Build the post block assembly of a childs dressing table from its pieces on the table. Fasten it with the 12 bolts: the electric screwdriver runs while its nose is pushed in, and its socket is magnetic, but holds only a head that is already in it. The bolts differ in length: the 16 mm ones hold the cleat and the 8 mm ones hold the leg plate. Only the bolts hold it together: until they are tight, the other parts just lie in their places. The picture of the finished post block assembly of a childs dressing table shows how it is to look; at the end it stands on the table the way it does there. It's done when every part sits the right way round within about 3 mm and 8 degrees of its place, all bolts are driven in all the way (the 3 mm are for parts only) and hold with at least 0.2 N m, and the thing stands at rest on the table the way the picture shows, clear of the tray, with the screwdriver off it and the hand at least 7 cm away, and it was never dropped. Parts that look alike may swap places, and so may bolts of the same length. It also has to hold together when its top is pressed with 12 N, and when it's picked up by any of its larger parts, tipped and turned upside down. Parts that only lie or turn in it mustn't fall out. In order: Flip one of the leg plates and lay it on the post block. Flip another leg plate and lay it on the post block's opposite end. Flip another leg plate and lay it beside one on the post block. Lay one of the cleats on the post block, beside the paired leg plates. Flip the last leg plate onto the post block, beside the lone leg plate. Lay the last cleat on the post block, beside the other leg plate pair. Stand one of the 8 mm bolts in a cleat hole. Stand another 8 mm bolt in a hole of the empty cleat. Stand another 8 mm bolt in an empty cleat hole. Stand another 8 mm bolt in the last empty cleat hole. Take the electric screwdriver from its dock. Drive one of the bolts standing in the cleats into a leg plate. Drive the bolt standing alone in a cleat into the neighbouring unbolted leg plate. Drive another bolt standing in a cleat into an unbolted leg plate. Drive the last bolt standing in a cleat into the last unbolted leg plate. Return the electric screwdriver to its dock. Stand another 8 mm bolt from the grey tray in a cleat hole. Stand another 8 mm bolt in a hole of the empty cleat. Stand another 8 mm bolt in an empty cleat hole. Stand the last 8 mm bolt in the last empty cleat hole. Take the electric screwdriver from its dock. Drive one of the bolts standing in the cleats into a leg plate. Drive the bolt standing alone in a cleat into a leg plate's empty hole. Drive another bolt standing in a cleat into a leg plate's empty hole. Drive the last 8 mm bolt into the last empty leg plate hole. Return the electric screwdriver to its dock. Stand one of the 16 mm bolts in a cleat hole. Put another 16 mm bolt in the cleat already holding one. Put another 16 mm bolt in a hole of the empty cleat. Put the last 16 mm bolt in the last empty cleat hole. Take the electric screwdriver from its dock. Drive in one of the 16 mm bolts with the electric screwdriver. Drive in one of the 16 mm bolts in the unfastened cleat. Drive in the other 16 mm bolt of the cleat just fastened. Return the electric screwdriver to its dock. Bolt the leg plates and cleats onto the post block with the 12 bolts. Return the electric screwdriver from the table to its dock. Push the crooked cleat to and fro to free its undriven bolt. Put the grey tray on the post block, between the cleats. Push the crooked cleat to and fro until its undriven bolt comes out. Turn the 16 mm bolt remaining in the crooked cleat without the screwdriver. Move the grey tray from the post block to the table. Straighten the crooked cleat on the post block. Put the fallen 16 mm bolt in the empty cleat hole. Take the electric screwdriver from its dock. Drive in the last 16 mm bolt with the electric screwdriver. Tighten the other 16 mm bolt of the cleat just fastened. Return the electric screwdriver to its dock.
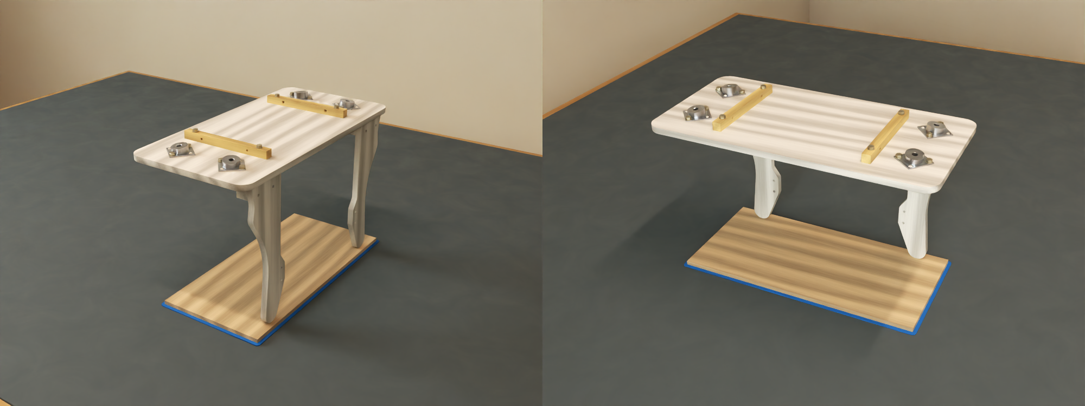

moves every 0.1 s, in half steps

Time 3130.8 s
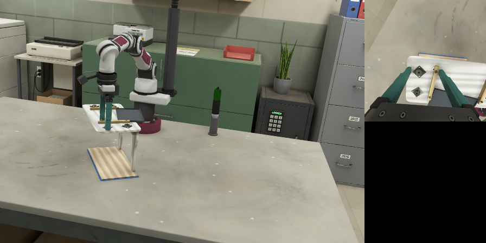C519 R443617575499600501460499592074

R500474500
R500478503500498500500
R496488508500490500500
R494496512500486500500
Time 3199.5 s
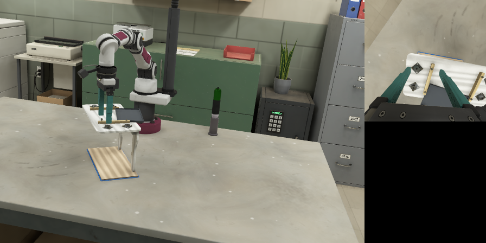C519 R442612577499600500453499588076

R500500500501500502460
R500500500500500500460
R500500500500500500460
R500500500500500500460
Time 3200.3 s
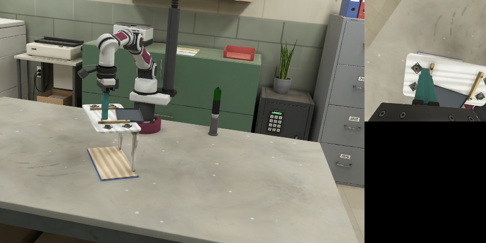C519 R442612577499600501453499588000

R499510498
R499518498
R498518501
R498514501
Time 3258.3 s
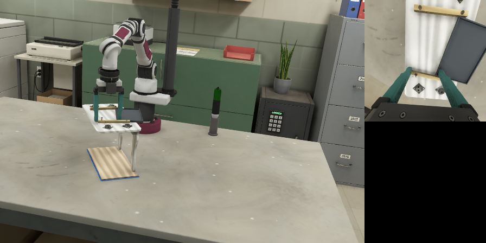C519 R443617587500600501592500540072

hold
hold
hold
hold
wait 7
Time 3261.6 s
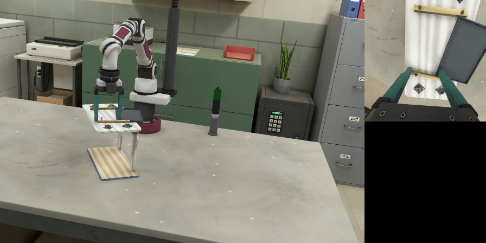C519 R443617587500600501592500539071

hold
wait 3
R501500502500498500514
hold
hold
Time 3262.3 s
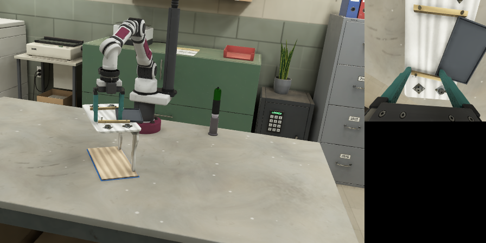C519 R443617587500600501592500539076

hold
R500498500
R500490500
R502482499
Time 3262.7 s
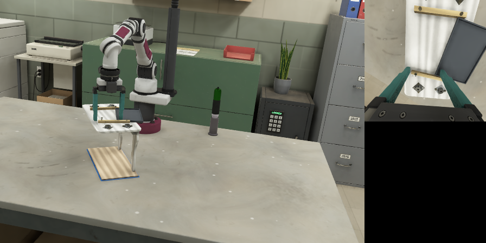C519 R443616587500600501592500540080

R502478499
R500478500500492500500
R500486500500456500500
R499496498500416500500
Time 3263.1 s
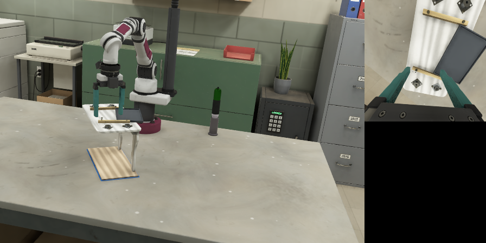C519 R443612587500600500581500559080

R500500500500396500500
R500500500500392500500
R500500500500392500500
R500500500500392500500
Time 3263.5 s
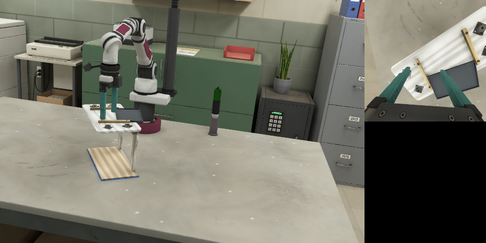C519 R443612587500600501526499597080

R500500500500392500500
R499500496500398500500
R499500478500436500500
R496500458500476500500
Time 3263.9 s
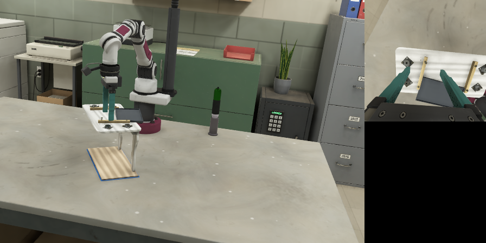C519 R443612584499600501459498591080

R495502446
R496502448498500501500
R498502467
R499502486
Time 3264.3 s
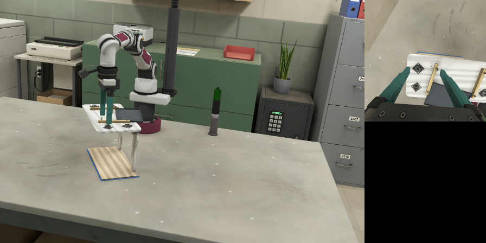C519 R443613576499600501459498591080

R500510497
R500518500
R498520501
R497518500
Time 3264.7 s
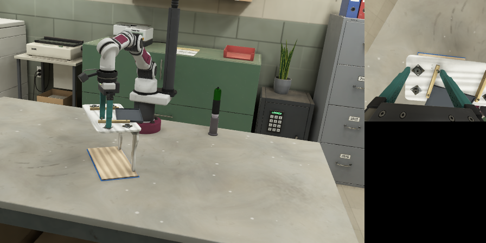C519 R443616576499600501459499591080

R499514498
R500510500
R500504500
hold
hold
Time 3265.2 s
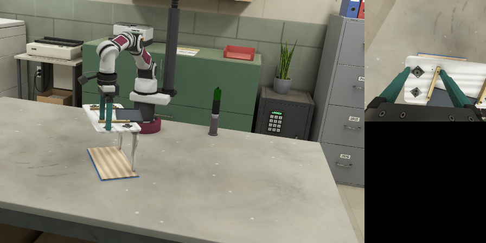C519 R443618576499600501459499591080

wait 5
R500500500500500500492
hold
hold
hold
R500500500500500500480
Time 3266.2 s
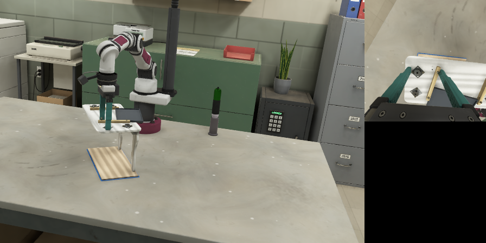C519 R443618576499600501459499591075

R500500497
R500500500
hold
R500500500
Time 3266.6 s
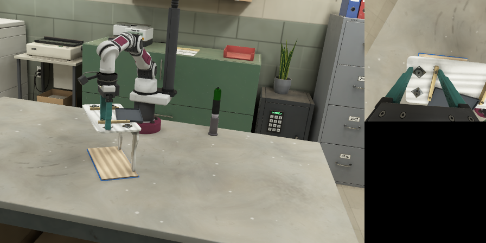C519 R443618575499600500459499591065

R502500499
hold
hold
hold
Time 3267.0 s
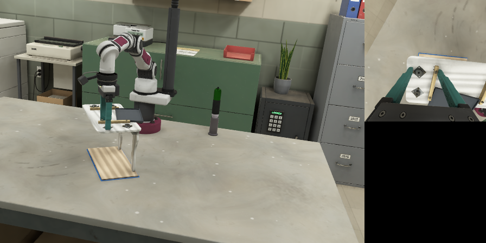C519 R443618575499600501460499592065

hold
hold
hold
hold
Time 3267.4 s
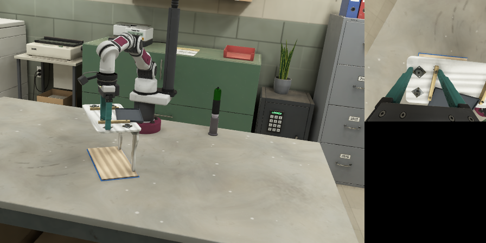C519 R443618575499600501460499592065

hold
hold
hold
hold
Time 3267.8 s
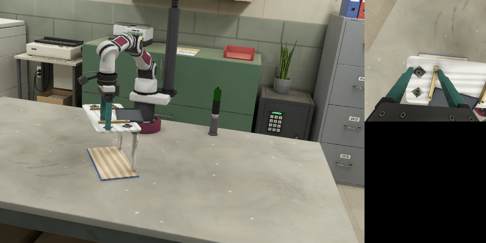C519 R443618575499600501460499592065

R502500499500498500514
R502500499500498500511
hold
hold
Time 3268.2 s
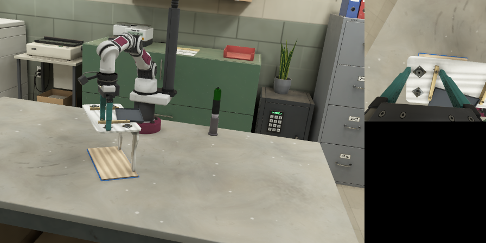C519 R443618575499600501460499592076

R500496500
R500486500
R500478500
R500476500
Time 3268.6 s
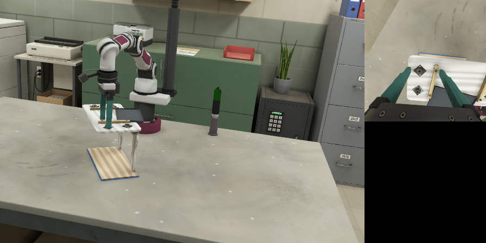C519 R443615574499600500459499591076

R498480504500496500500
R494488512500488500500
R492496513500486500500
R496498508
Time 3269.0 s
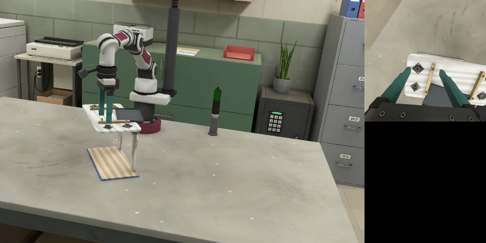C519 R442612576499600500454499589076

hold
hold
R500500500500500500460
R500500500500500500460
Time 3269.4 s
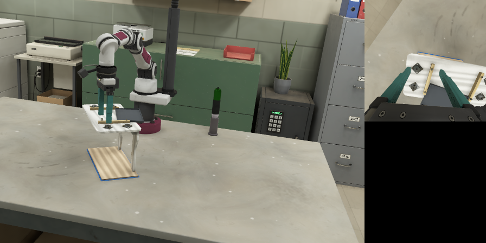C519 R442612576499600500453499588075

R500500500500500500460
R500500500500500500460
R500500500500500500460
R500500500500500500461
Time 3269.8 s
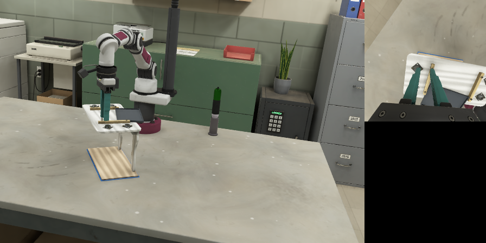C519 R442612576499600500453499588017

hold
hold
hold
hold
R500504500
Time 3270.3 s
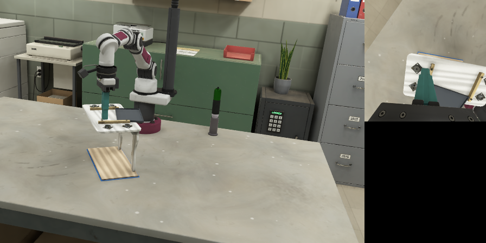C519 R442612576499600500453499588000

R500514500
R500520500
R500518500
R500512500
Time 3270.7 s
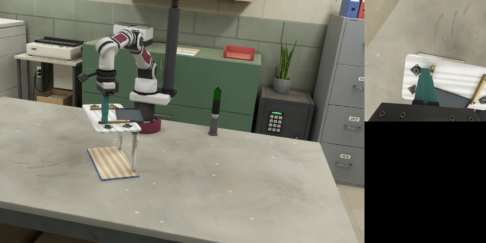C519 R442615576499600500453499588000

R500510500
R499508498
hold
R500500500
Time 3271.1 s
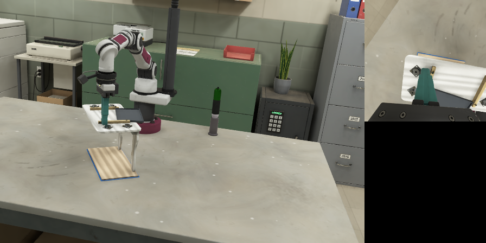C519 R442617576499600500453499588000

hold
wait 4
R500500500500500500514
R500500500500500500512
hold
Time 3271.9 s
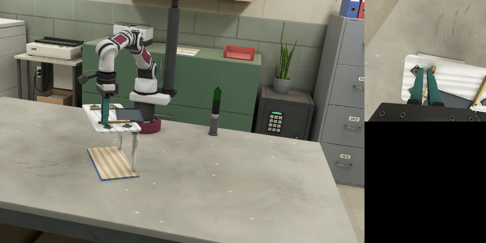C519 R442617576499600500453499588010

hold
R500500500500500500516
hold
hold
